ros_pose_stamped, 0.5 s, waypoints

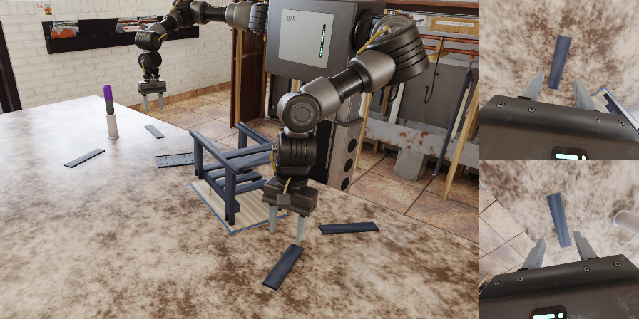R 397 -582 116, 0 0 -100, 99 -17 0, 55. L 597 377 112, 0 0 -100, 30 -95 0, 56. Base. Camera 1135 800 624, -60 -66 -44, -75 66 3
right_pose: {position: {x: 0.3967, y: -0.5823, z: 0.1160}, orientation: {x: 0.765, y: 0.644, z: -0.002, w: 0.001}}
right_gripper: {position: 0.0554}
left_pose: {position: {x: 0.5974, y: 0.3769, z: 0.1123}, orientation: {x: 0.988, y: 0.154, z: 0.002, w: 0.001}}
left_gripper: {position: 0.0556}
base: {forward: 0.0000, left: 0.0000, turn_left: 0.000}

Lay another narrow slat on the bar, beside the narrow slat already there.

right_pose: {position: {x: 0.3968, y: -0.5821, z: 0.1159}, orientation: {x: 0.765, y: 0.644, z: -0.002, w: 0.001}}
left_pose: {position: {x: 0.5965, y: 0.3780, z: 0.0117}, orientation: {x: 0.988, y: 0.154, z: 0.002, w: 0.001}}
